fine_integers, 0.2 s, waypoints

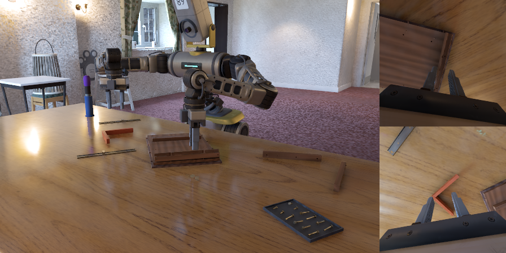R 429 -161 880, 0 0 -100, -50 87 0, 43. L 516 317 827, 1 -1 -100, 67 74 0, 28. Base. Camera 1310 906 1151, -77 -59 -26, -61 79 0
42893,-16088,88005,-8147,30295,-40,4312,51649,31736,82738,11215,29227,-118,2822,0,0,0

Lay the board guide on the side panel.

42896,-16086,88004,-8146,30299,-43,4312,51655,31849,81564,11217,29236,-123,2574,-2,-7,-2
